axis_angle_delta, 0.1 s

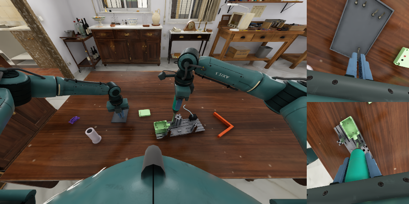R 446 -113 215, 0 1 -100, 100 -9 0, 36. L 507 200 43, 0 1 -100, 25 -97 -1, 7. Base. Head 0 45. Camera 111 0 563, 71 0 -71, 0 -100 0

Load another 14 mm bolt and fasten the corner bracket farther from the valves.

right position: 0.0 0.0 0.1; gripper: 0.0
left position: 0.0 0.0 -0.2; rotation: -0.04 0.95 0.31 0.1; gripper: 0.8
